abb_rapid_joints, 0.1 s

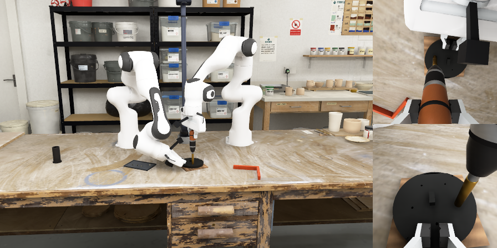R joints 23 35 1 128 87 61 20, 452 -38 36, -25 84 -47, 96 29 0, 10. L joints 10 12 30 129 -9 41 -20, 473 15 183, 0 0 -100, -91 -41 0, 32. Camera 2013 -113 618, -97 6 -24, 6 100 0
T_ROB_R: MoveAbsJ [23.0,34.5,0.6,128.0,86.9,61.1,20.0], vmax, fine, tool0;
T_ROB_R: g_MoveTo 9.8;
T_ROB_L: MoveAbsJ [10.2,12.3,29.7,128.9,-8.7,40.8,-19.9], vmax, fine, tool0;
T_ROB_L: g_MoveTo 31.6;

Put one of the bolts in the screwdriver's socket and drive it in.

T_ROB_R: MoveAbsJ [23.1,34.8,0.6,127.9,87.0,61.0,20.0], vmax, fine, tool0;
T_ROB_R: g_MoveTo 9.9;
T_ROB_L: MoveAbsJ [10.3,12.0,29.6,129.0,-8.9,40.9,-19.6], vmax, fine, tool0;
T_ROB_L: g_MoveTo 0.0;
